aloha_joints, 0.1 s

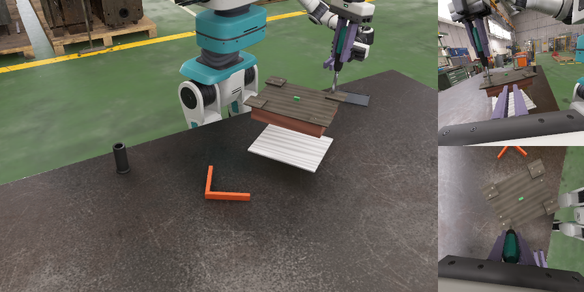R joints 111 7 -106 61 -67 93 160, 541 -57 322, -2 -6 -100, -94 33 0, 27. L joints 26 42 -35 90 -51 65 -85, 448 70 220, -1 -99 -14, -100 1 0, 13. Torso joints 405. Base. Camera 1045 -1125 802, -56 58 -59, 72 69 0
[0.461, 0.726, -0.608, 1.566, -0.897, 1.142, -1.481, 0.10, 1.940, 0.125, -1.849, 1.064, -1.168, 1.618, 2.792, 0.21, 0.405, 0.000, 0.000, 0.000]

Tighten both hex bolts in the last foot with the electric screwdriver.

[0.461, 0.726, -0.607, 1.566, -0.897, 1.142, -1.481, 0.10, 1.939, 0.115, -1.851, 1.051, -1.165, 1.628, 2.789, 0.00, 0.405, 0.000, 0.000, 0.000]
